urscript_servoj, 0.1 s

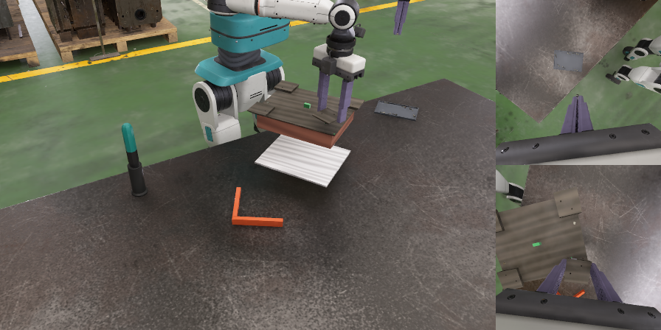R joints 97 22 -100 54 -80 88 -58, 608 -202 231, 0 0 -100, 100 -2 0, 58. L joints 70 74 -57 110 -91 105 -16, 399 391 261, 0 0 -100, -76 -65 0, 2. Torso joints 403. Base. Camera 1239 -1021 802, -62 52 -59, 64 76 0
servoj([1.6909, 0.3877, -1.7488, 0.9466, -1.4019, 1.5318, -1.0061]) # right
rq_move(139) # right
servoj([1.2221, 1.2956, -0.9929, 1.9157, -1.5797, 1.8296, -0.2743]) # left
rq_move(252) # left
set_torso([0.403])
set_base([0.000, 0.000, 0.0000])

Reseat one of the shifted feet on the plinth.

servoj([1.6795, 0.3774, -1.7400, 0.9167, -1.4164, 1.5308, -1.2338]) # right
rq_move(158) # right
rq_move(255) # left
set_base([0.000, 0.000, -0.0006])
